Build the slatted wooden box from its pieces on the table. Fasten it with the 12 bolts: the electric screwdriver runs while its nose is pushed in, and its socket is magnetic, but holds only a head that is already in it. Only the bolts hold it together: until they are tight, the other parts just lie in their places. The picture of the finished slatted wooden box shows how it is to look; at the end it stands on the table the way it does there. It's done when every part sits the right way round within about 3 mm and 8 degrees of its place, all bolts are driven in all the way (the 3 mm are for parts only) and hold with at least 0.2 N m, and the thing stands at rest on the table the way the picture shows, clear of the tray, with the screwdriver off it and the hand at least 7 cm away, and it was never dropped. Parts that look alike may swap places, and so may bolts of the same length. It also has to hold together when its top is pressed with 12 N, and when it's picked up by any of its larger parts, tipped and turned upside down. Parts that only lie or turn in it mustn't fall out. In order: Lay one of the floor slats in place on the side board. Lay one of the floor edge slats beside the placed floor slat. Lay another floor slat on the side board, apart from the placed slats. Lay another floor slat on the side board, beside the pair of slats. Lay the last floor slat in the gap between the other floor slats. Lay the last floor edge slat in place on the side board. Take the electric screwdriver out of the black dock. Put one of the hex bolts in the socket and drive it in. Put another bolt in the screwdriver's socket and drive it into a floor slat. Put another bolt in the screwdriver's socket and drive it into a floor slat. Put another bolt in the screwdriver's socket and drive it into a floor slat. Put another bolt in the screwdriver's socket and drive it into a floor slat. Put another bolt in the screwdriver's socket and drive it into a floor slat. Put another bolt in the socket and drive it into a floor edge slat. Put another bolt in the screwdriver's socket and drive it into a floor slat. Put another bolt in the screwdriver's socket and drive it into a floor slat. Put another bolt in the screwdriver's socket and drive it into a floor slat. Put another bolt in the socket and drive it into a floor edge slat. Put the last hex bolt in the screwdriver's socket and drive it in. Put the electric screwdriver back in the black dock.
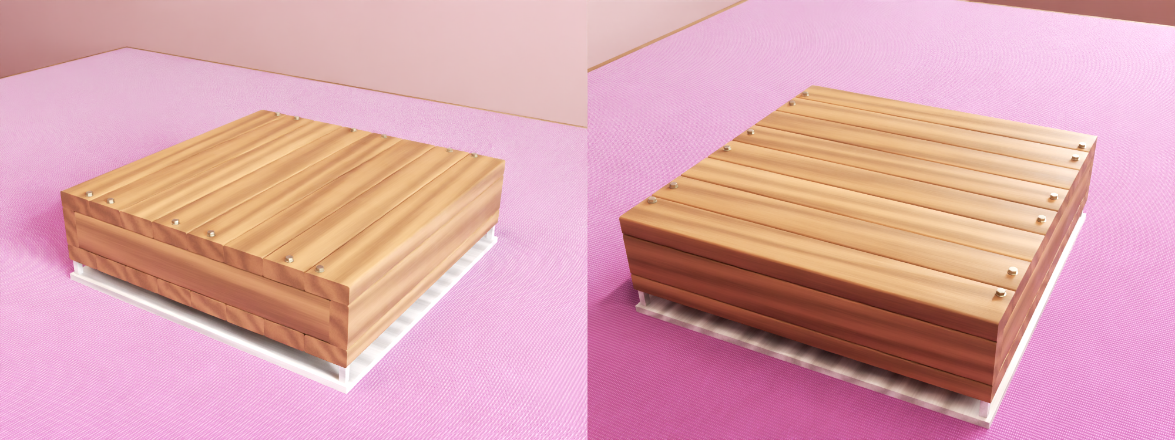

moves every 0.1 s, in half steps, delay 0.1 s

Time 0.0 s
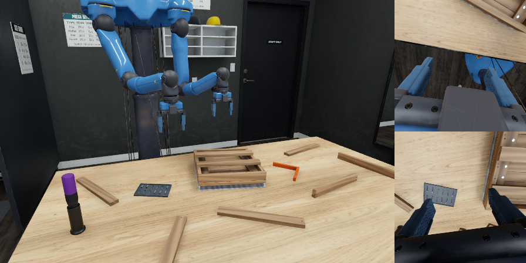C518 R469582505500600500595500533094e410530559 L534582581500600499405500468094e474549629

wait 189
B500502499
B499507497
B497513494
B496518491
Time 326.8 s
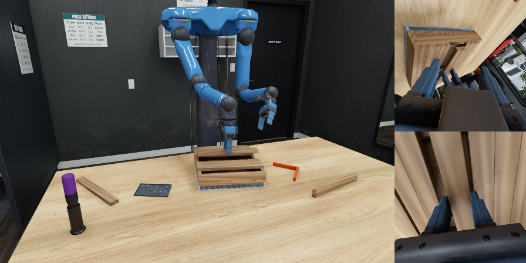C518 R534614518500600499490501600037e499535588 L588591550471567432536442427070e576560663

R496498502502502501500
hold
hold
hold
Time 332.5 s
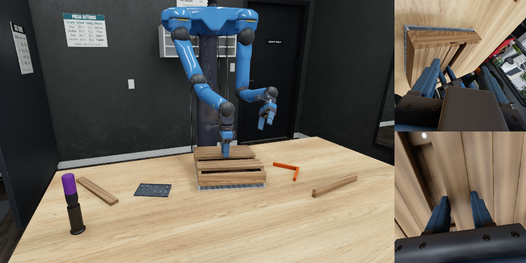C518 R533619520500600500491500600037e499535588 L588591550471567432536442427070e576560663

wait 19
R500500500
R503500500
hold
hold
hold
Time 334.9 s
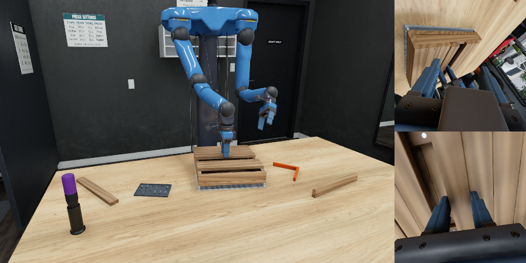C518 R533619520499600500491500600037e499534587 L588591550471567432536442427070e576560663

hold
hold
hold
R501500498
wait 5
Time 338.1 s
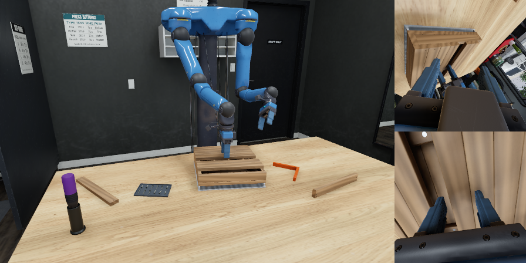C518 R533619520500600500491500600051e499534587 L588591550471567432536442427070e576560663

R500492500
R499486502
hold
hold
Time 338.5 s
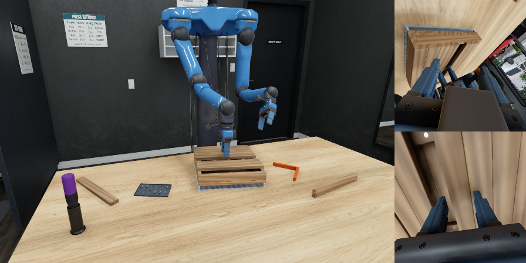C518 R533618520500600500491500600046e499535588 L588591550471567432536442427070e576560663

R500498500500500500472
hold
hold
hold
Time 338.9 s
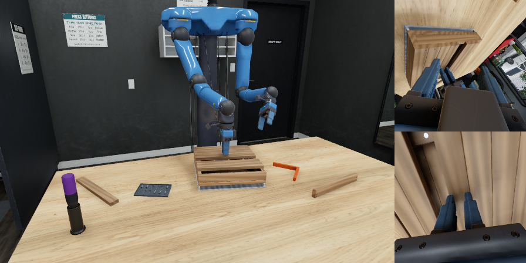C518 R533617520500600500491500600018e499535588 L588591550471567432536442427070e576560663

hold
R500504500
R500510500
R500512500
R500510500
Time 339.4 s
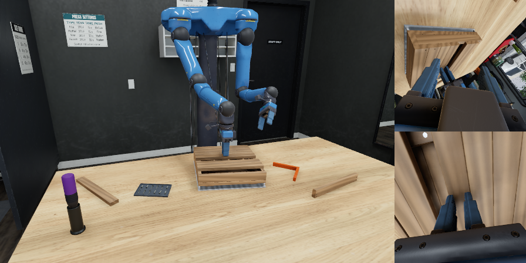C518 R533619520500600500491500600018e499534587 L588591550471567432536442427070e576560663

R500506500
hold
hold
R500506500
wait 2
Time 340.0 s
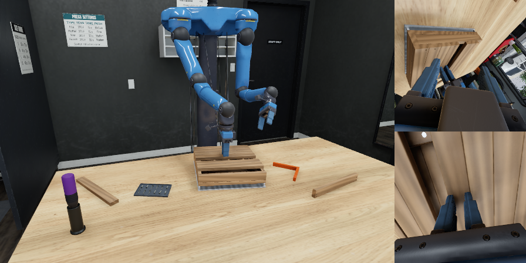C518 R533619520500600500491500600018e499534587 L588591550471567432536442427070e576560663

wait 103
R500504500
R500498500
R500488500
R500472500
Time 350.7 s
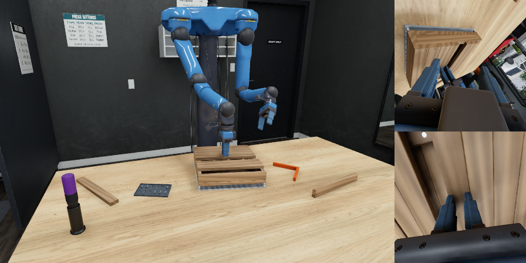C518 R533618519500600500491500600018e499535588 L588591550471567432536442427070e576560663

R500462503
R500466503
R499476502
hold
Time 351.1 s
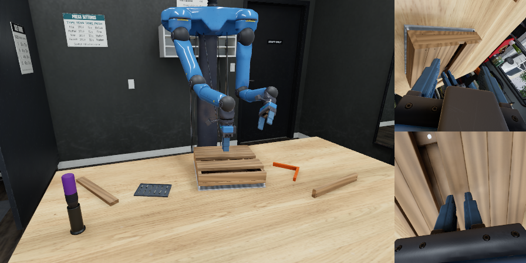C518 R533611520500600500491500600018e498537590 L588591550471567432536442427070e576560663

R500498500
hold
hold
hold
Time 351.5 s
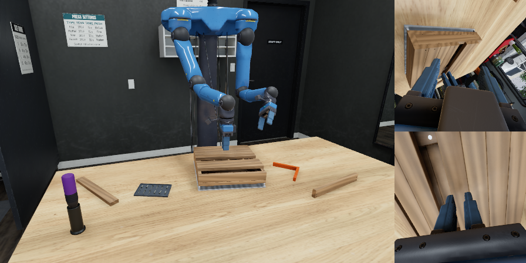C518 R533611520500600500491500600018e498537590 L588591550471567432536442427070e576560663

hold
hold
hold
hold
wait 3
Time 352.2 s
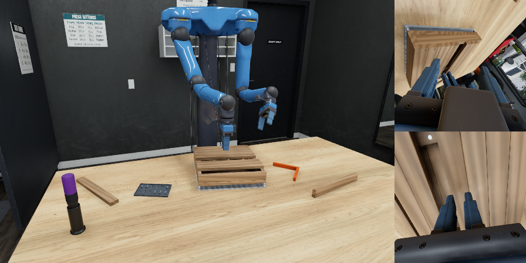C518 R533611520500600500491500600018e498537590 L588591550471567432536442427070e576560663

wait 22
B501495496
B504485488
B507472478
B510461470
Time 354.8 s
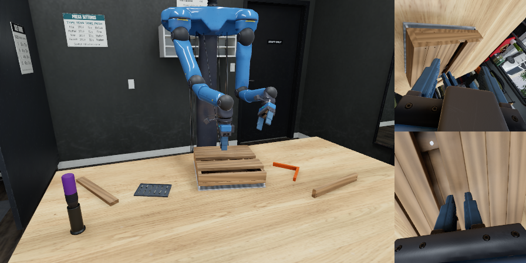C518 R527611518499600500494500600018e489537588 L583591547469567432535442426070e570560659

B511452463
B513445458
B513441454
L500498503 B513439452
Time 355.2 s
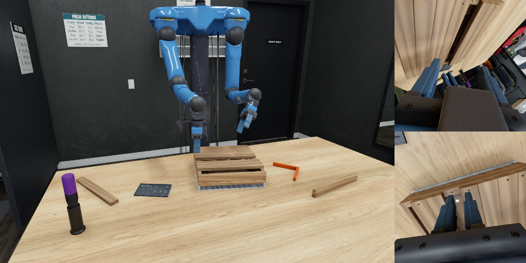C518 R485612510500600500506500600018e456537584 L544591531461567437525442423070e545560644

B513440452
B513443455
B512448459
B511455464
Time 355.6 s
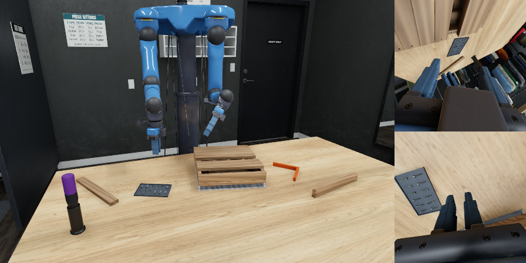C518 R438611508500600500520500598018e420537585 L499591521453567443514442420070e517560632

B509465472
B506476481
B503488490
B502495496
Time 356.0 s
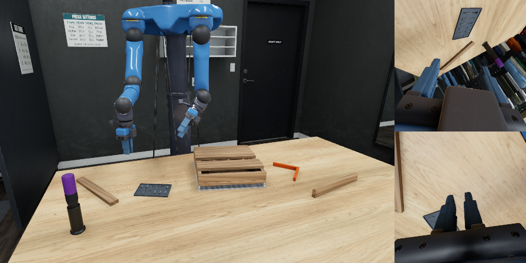C518 R411612509500600500527500596018e404537587 L473591517449568447508442419070e503560628

B505495494
B511489488
B517483482
B521477477
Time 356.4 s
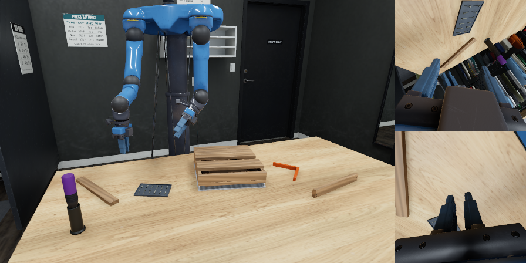C518 R403611508499600500530501595018e397537586 L466591514446567448505442419070e497560623

B525472472
B528468468
B531466465
B532465463
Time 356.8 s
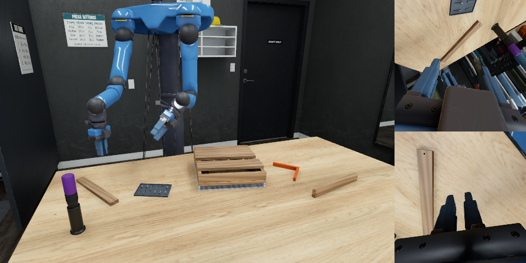C518 R376611505500600500538500592018e374537583 L439591505443567453498442419070e478560610

B533464462
B533463462
B532464463
B530466465
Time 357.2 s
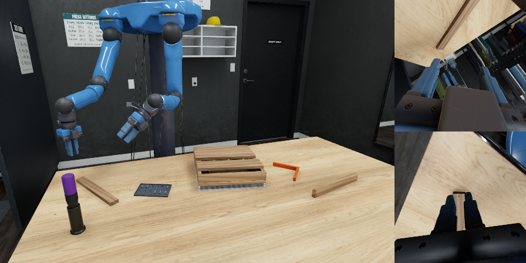C518 R340611504500600500549500587018e347537582 L403591498438567460489442419070e453560597

B528469468
B525473472
R504496501 B521478477
B516483482
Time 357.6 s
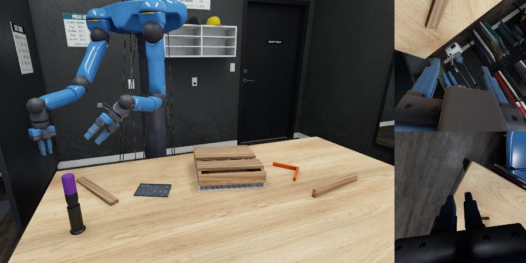C518 R311612507500600500557500582018e327537584 L372591495434567466481442421070e434560589

B511488487
B505494493
hold
hold
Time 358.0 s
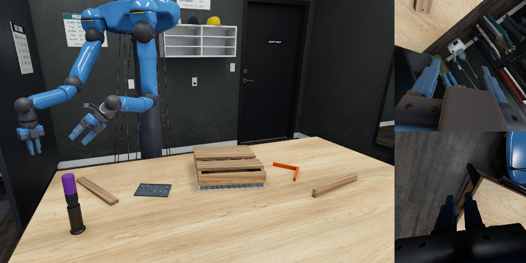C518 R300612509500600500559500580018e321537585 L362591495433568468478442421070e429560588

hold
hold
hold
hold
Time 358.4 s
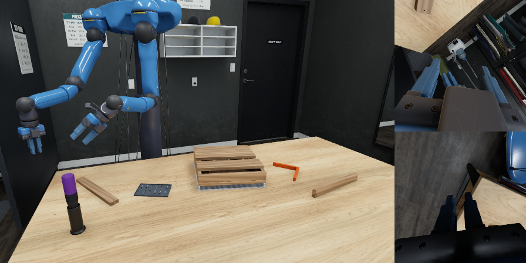C518 R302611509499600500559500580018e322537585 L363591495433567468479442421070e429560588

hold
hold
hold
hold
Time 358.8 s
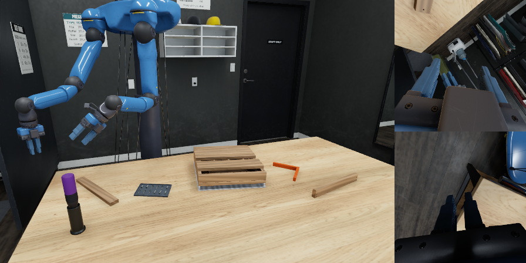C518 R301611509500600500559500580018e321537585 L363591495433567468479442421070e429560588

hold
hold
hold
hold
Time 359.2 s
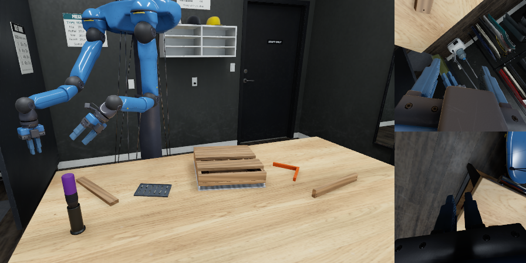C518 R301611509500600500559500580018e321537585 L363591495433567468479442421070e429560588

hold
hold
hold
hold
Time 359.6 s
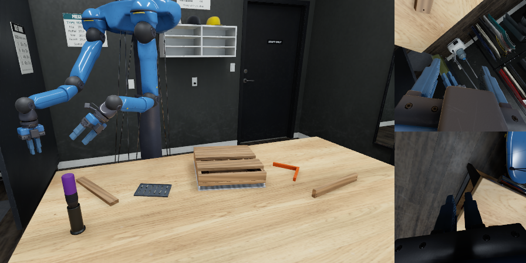C518 R301611509500600500559500580018e321537585 L363591495433567468479442421070e429560588

hold
hold
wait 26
L500500500500500500492
L504504498500500497500
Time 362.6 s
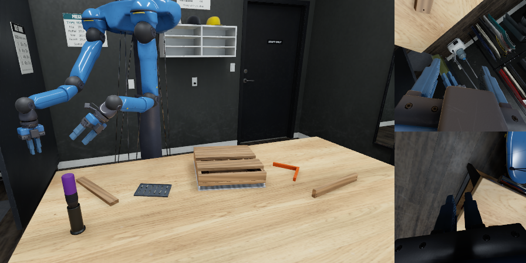C518 R301611509500600500559500580018e321537585 L363591495433567468479442421070e429560588

L509512492503502493500
L521528481507504485500
L535544469509508476500
L547556458511510468500
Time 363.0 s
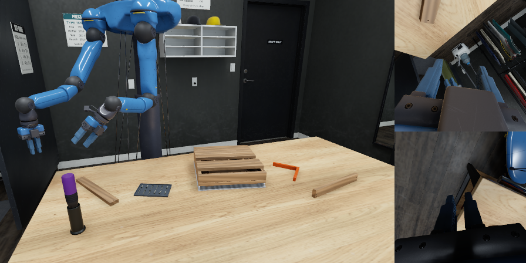C518 R301611509500600500559500580018e321537585 L368599489442578475467450420062e427560582

L554564449513510462500
L559570445514510457500
L562572445514512457500
L561568446514512457500
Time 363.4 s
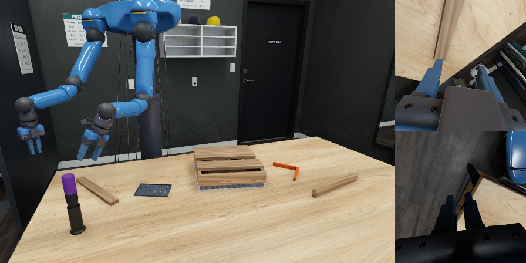C518 R301611509500600500559500580018e321537585 L381615477468594488448472420062e422557563

L561566446514510457500
L556558453511510460500
L548550459509508466500
L537536470507506475500
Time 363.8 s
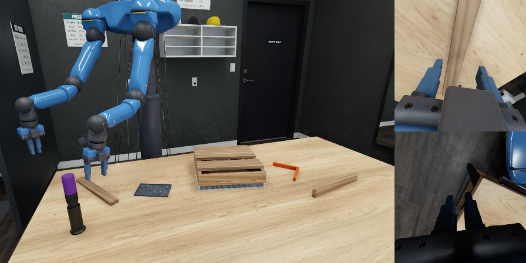C518 R301611509500600500559500580018e321537585 L393627467494600498437495422062e417549544

L522522482505504484500
L512510492502502491500
L504502498
L500500500498500499500
